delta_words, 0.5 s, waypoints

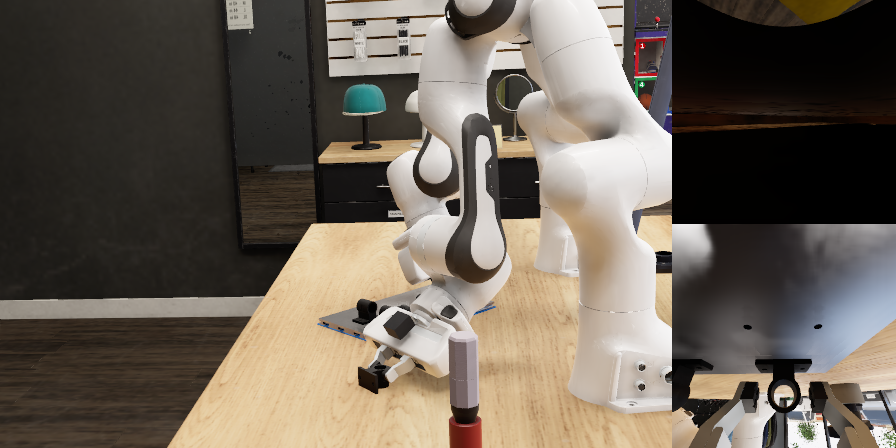R 211 557 1873, 34 86 -38, 77 -2 64, 44. L 48 575 1496, -72 52 -46, 53 0 -85, 25. Camera 600, -1 22 98, 100 5 0

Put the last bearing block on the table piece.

R left 20 up 50 away 33 tipnear 1 close 37 L right 8 up 55 away 23 tipaway 3 ccw 6 tipright 4 close 25
